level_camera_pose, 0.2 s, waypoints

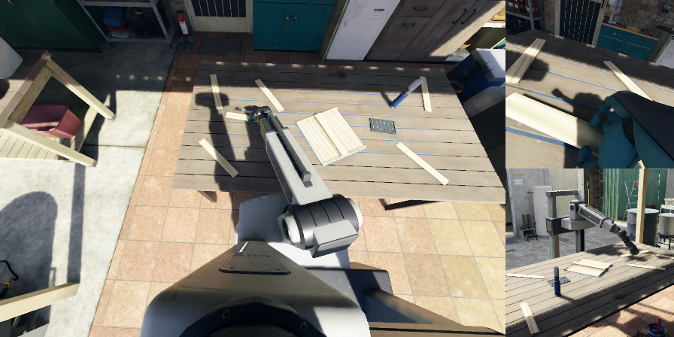R -17 851 658, -38 92 2, 23 7 97, 13, tips 17 23 105, 18 71 105, 7 33 70, -8 28 64, -17 31 56. Base. Camera 884, 0 93 36, 100 0 0
R496713415462592502523507597013t500500500i500500500m500500500r500500500l500500500 B500500500

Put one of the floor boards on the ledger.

R496712415461592502523507597000t500508497i500492497m500500501r500500499
